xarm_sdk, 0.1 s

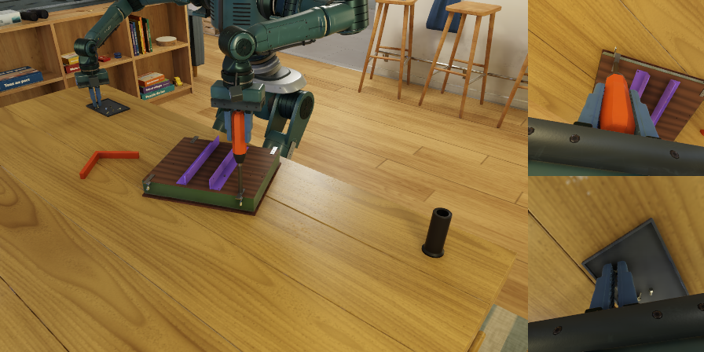R 372 -472 15, 0 0 -100, -94 35 0, 6. L 505 399 209, 1 0 -100, 47 -88 0, 30. Base. Camera 1159 1033 661, -65 -55 -52, -65 76 0
right.set_servo_cartesian([372.2, -472.1, 15.1, -179.8, 0.2, -110.3])
right.set_gripper_position(49)
left.set_servo_cartesian([504.5, 399.5, 209.2, 179.8, -0.4, 28.0])
left.set_gripper_position(235)
base.move(0.0, 0.0, 0.0)

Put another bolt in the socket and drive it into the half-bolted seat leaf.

right.set_servo_cartesian([372.5, -472.1, 14.0, -179.9, 0.2, -110.3])
right.set_gripper_position(32)
left.set_servo_cartesian([504.6, 399.5, 204.8, 179.8, -0.2, 27.9])
left.set_gripper_position(8)
base.move(0.0, 0.1, 0.0)
